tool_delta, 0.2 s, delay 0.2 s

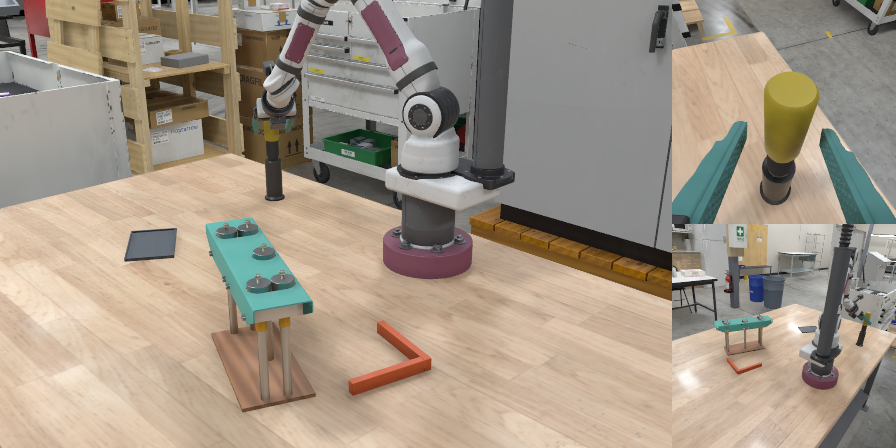R -156 428 1706, -17 57 80, 98 -1 21, 62. Camera 600, -1 36 93, 100 2 0

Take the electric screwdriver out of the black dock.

R500501515500500500500
